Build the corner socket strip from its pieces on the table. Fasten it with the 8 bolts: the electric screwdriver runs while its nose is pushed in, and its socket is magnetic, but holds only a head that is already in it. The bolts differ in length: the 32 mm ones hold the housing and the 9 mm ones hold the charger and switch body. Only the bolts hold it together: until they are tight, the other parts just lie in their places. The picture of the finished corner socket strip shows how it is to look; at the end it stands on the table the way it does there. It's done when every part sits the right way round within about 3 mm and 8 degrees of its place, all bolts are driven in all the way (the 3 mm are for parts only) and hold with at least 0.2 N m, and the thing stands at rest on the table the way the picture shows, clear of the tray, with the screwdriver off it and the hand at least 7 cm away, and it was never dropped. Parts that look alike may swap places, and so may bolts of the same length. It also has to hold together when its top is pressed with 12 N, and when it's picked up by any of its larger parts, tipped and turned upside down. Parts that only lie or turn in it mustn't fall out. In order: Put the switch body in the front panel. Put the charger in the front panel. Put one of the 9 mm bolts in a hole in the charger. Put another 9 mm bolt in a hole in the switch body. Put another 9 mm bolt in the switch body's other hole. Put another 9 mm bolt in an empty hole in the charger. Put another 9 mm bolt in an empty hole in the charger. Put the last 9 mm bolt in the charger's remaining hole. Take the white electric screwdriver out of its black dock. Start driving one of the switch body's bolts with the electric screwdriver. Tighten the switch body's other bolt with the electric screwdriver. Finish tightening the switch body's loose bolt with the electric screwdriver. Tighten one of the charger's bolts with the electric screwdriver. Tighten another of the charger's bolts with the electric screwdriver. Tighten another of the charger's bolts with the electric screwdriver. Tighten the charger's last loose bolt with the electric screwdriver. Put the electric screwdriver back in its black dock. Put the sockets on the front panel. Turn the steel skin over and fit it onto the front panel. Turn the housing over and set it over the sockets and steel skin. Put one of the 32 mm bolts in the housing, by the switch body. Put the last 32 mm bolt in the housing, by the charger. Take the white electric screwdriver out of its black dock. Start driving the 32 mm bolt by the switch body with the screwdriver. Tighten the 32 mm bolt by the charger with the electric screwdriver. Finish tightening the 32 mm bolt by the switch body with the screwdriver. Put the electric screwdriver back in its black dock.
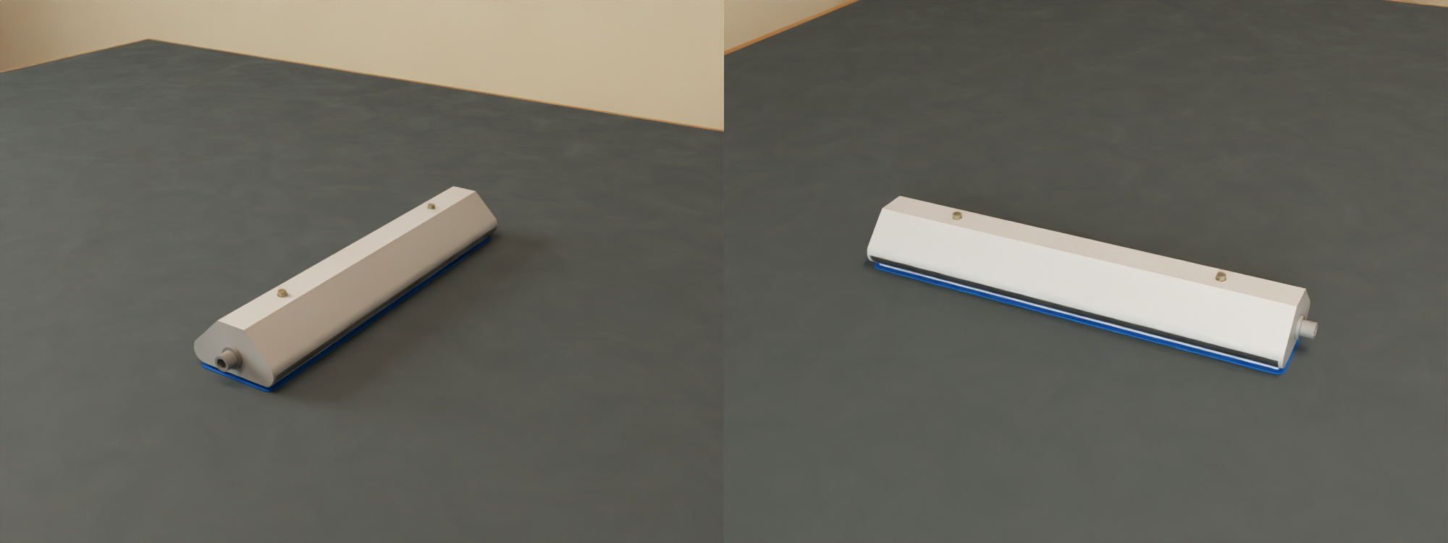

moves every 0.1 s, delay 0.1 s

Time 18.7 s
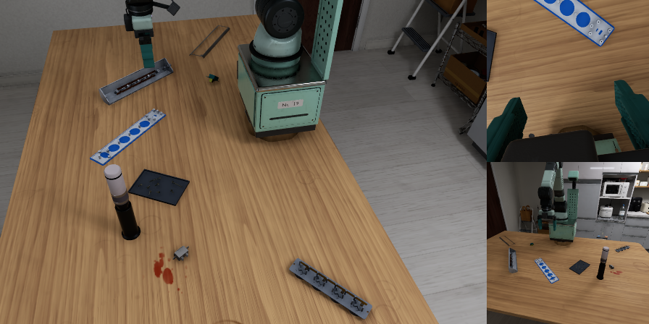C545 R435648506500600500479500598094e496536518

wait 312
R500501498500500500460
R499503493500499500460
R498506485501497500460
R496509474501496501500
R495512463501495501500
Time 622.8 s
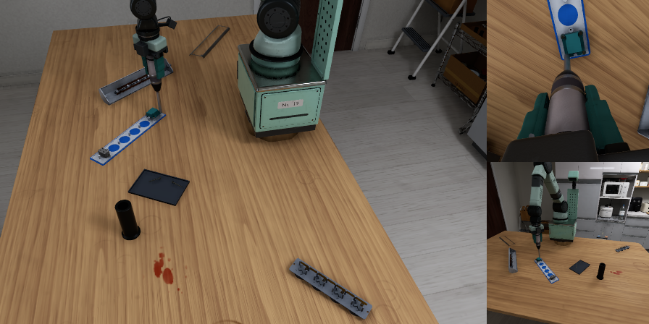C545 R433676528500600501416500555036e474548532

R499500502499500500500
R497499505496500499500
R495500511492500497500
R493501515489500495500
R493503518487501495500
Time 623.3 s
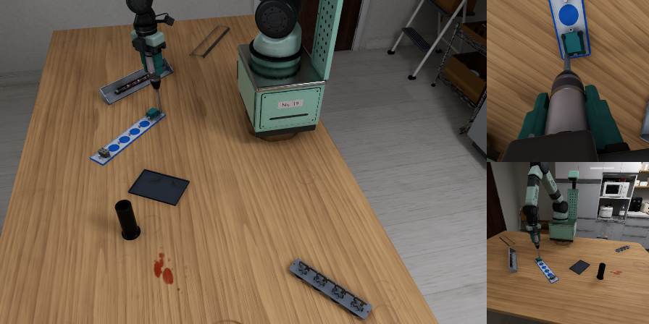C545 R431676532505600492417508554036e474549539

R492504519486501495500
R492505519486500495500
R492505516487500495500
R494506513489500496500
R496504509492500497500
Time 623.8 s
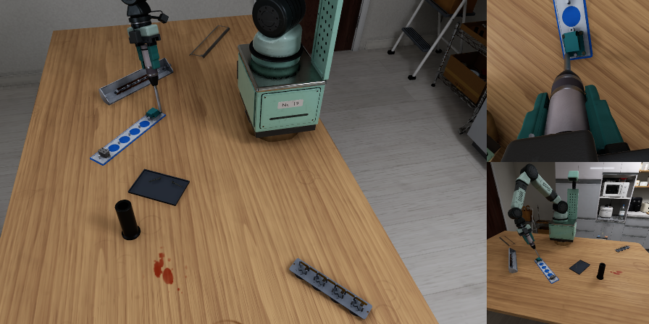C545 R428678541515593467419530550036e471559561

R499501505
R500497502
R501492501
R500488501
R500484500
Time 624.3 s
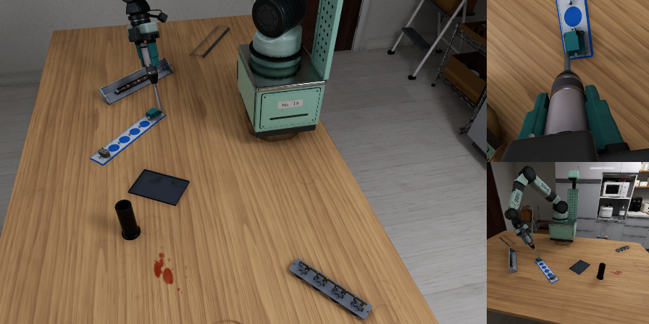C545 R427677543516591463419534548036e471562565

R497481494
R491481482501500501500
R486482470502500501500
R483484462504500501500
R482486458504500502500
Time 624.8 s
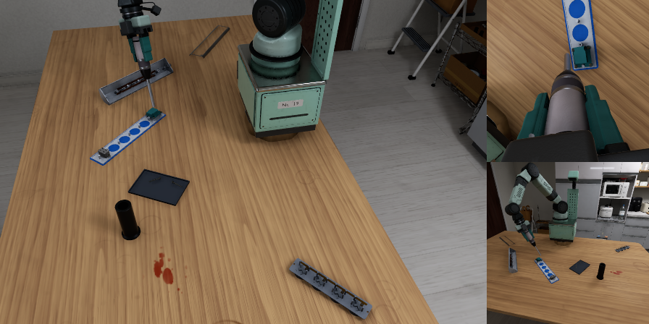C545 R423668534515592465419532549036e473557559

R481486456504500502500
R481486454504500502500
R484485455504500502500
R486485453503500502500
R489485455503500501500
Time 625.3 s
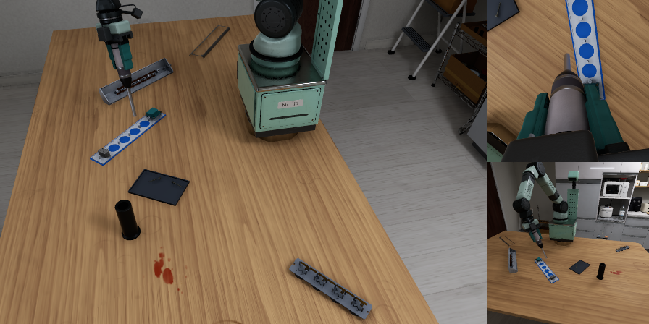C545 R413661510512595473418525551036e469554543

R492487455504500501500
R494488453504500502500
R496489452504500502500
R498488452504500502500
R500489453503500502500
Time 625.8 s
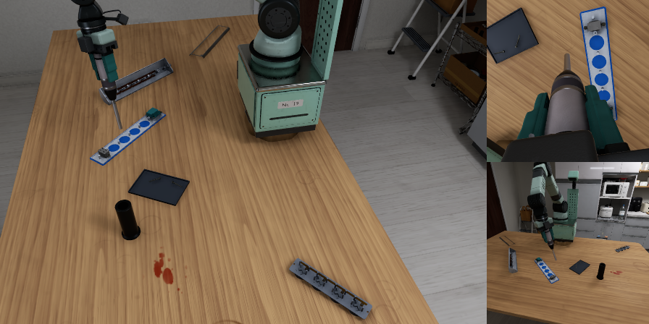C545 R409654485510598480417519553036e467554527

R500490451503500502500
R501493453504500501500
R503493452503500501500
R506493452503500502500
R511494451503500502500
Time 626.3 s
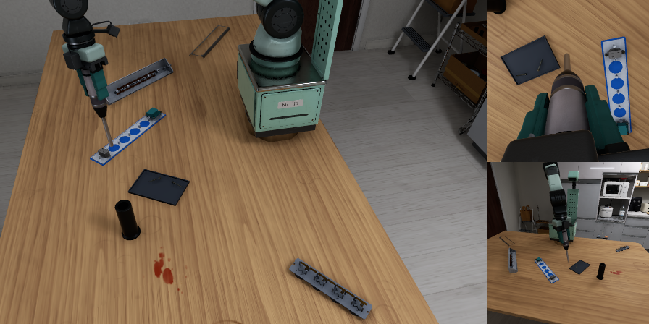C545 R410650459507599487417513554036e466556510

R515495452504500501500
R516496453504499501500
R516496453503499502500
R518498452503500502500
R519498453503500501500
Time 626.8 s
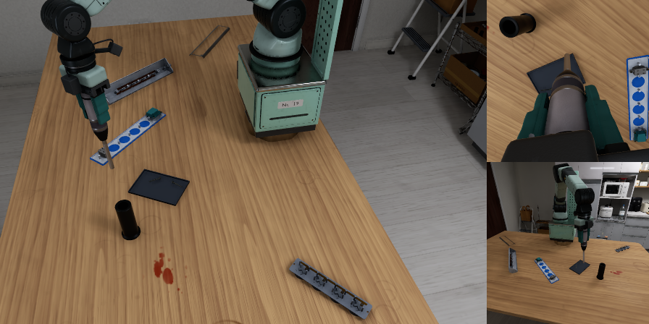C545 R417648433504600494416507554036e468560493

R520497452503500501500
R520497454503500502500
R519499457503500502500
R514500468
R510498478501500500500
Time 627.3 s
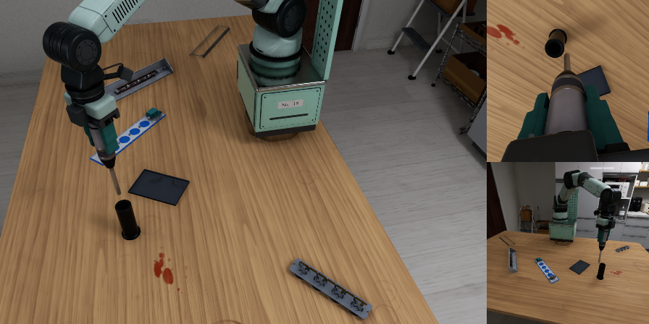C545 R427648409502600500416501555036e472569475

R506497486
R503497494
hold
hold
hold
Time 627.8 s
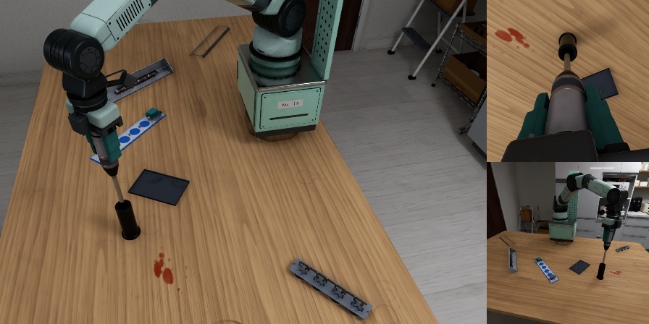C545 R430647404502600501416501555036e473572470

hold
R500500500
R500505500
R500513500
R501522500
R501528500501500501500
R501532499
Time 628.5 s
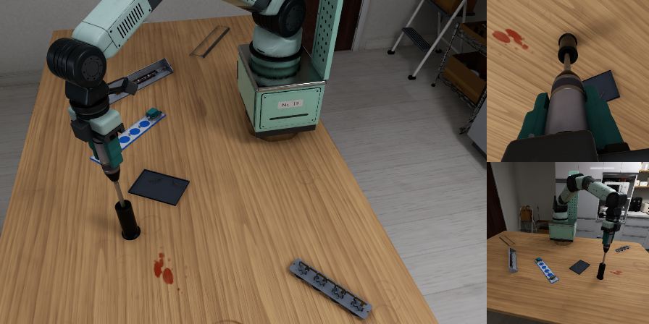C545 R430653404502600501416501555036e473574469

R500533499
R499533500
R500533500
R500525500
R500517501
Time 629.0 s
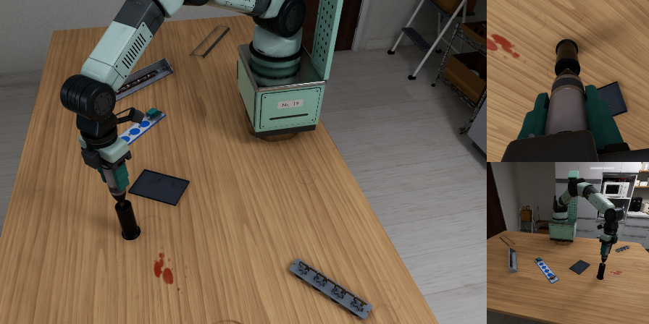C545 R430671404501600502416500555036e470581466

R500508501
hold
hold
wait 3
R500499499
R500500500
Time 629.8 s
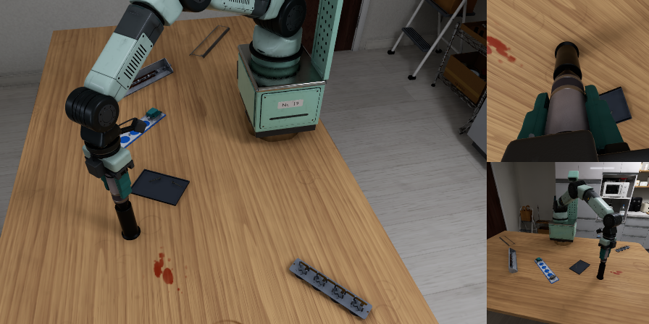C545 R430676404501600502416500555036e470583465

R500501500
R499501501
R500501501
R500502501
R500501500
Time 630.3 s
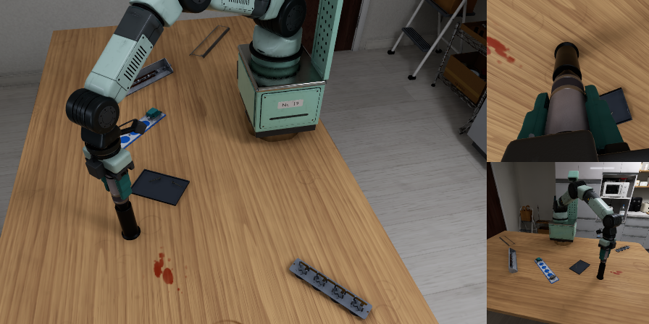C545 R430677404501600501416500555036e469584465

R500501500
R500501500
hold
R500499500
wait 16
R500500500500500500523
hold
hold
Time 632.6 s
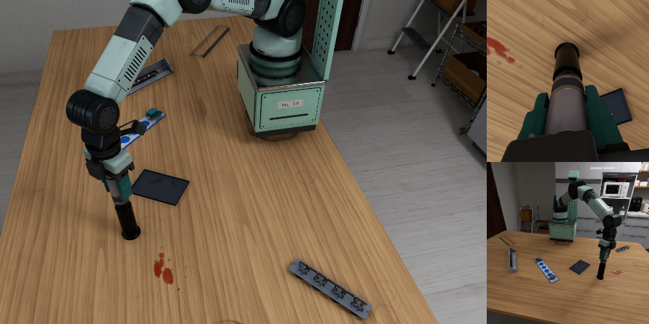C545 R430678404501600501416500555037e469584465

hold
hold
hold
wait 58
R500497500
R500489500
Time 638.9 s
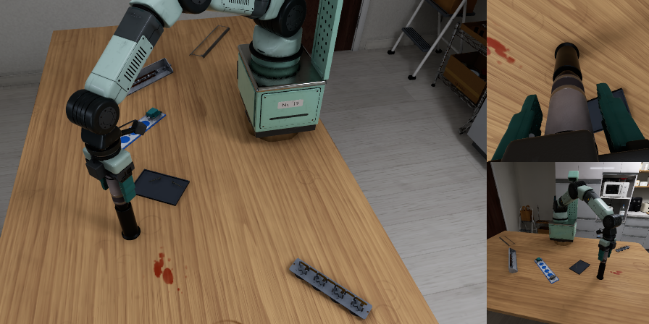C545 R430678404501600502416500555059e469584465

R500479500
R500469500
R501462500
R503459498500499500500
R510463494500495500494
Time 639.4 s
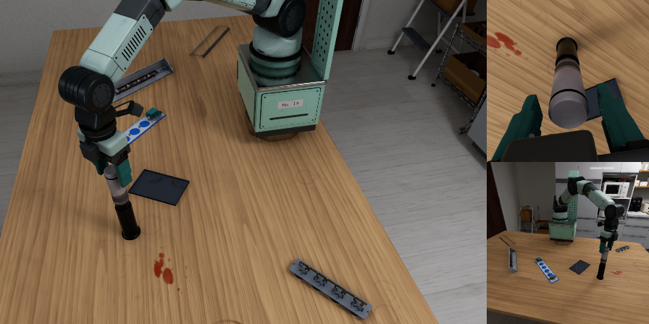C545 R430663404501600501416500555059e471578467

R524475486500489500500
R536488480500485500500
R542500478500483499500
R544506476500482499500
R545511476500482499500
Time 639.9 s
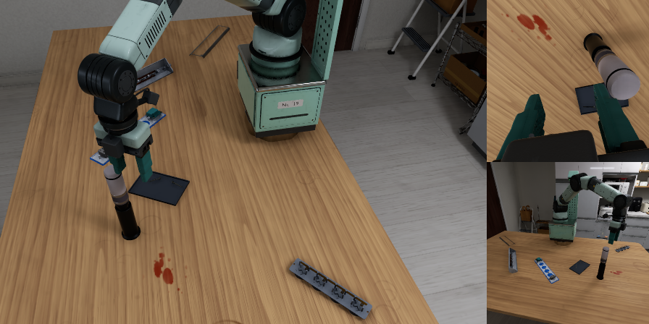C545 R446655395501600501406501533053e478572465

R545512477500482499500
R546511479500482500500
R549512480500481500500
R548514483500481499500
R547517486500482499500
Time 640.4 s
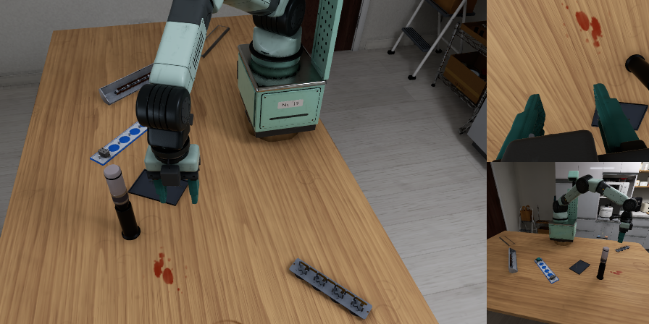C545 R471661383501600502400501499053e487575457

R546519487499483499500
R545522488499483499500
R544524489500483500500
R544524490500482500500
R543523493500483499500
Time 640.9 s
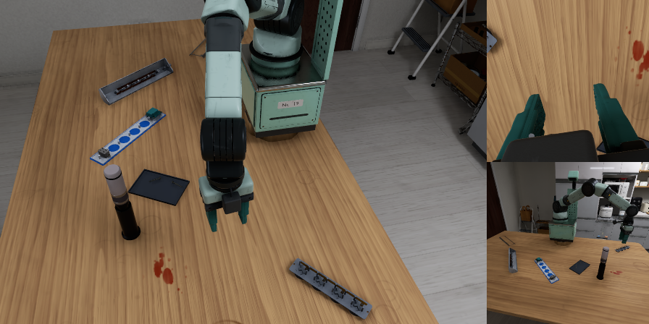C545 R496672376501600502406502467053e496579450

R543524496500484499500
R543525497499484500500
R544527498499483499500
R543528499500484499500
R542528499500485500500
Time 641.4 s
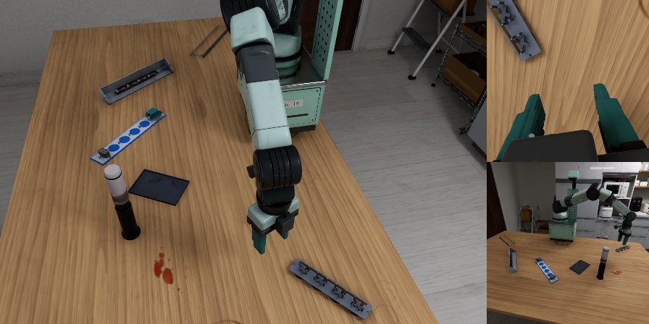C545 R519686374502600502420503440053e505586443

R540527500499485500500
R535528501500486499500
R525528501500490499500
R515526500500494500500
R507521500
